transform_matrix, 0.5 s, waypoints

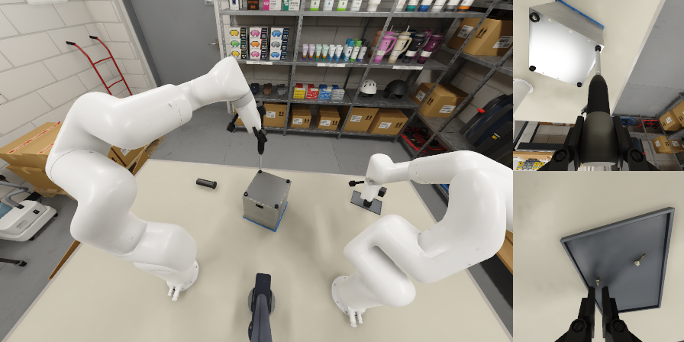R 477 -518 800, -18 -19 -97, 75 -67 0, 8. L 492 54 1170, 6 -42 -91, 99 14 0, 34. Camera -81 9 1568, 68 8 -73, 11 -99 0
right matrix: 0.642 0.747 -0.175 0.477 0.721 -0.665 -0.192 -0.518 -0.260 -0.003 -0.966 0.800; gripper: 0.008
left matrix: -0.126 0.990 0.059 0.492 0.897 0.139 -0.419 0.054 -0.423 0.000 -0.906 1.170; gripper: 0.034

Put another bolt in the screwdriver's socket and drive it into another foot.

right matrix: 0.654 0.735 -0.179 0.478 0.710 -0.678 -0.189 -0.518 -0.260 -0.003 -0.966 0.790; gripper: 0.009
left matrix: -0.125 0.990 0.062 0.492 0.897 0.140 -0.418 0.054 -0.423 0.003 -0.906 1.160; gripper: 0.020
